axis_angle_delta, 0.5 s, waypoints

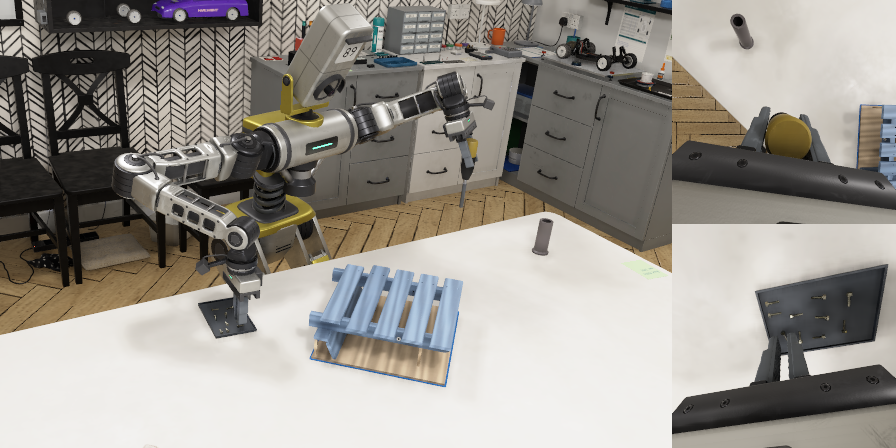R 299 -423 33, 0 0 -100, -95 32 0, 11. L 394 285 284, 39 15 -91, 34 -94 -1, 36. Base. Camera 1391 -1341 944, -61 67 -42, 72 69 7

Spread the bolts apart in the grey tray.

right position: 0.9 0.9 1.9; rotation: 0.01 0.00 1.00 28.2; gripper: 4.0
left position: 0.2 -6.6 0.1; rotation: 0.00 0.00 -1.00 4.5; gripper: 2.6
base: 0.0 0.0 0.0
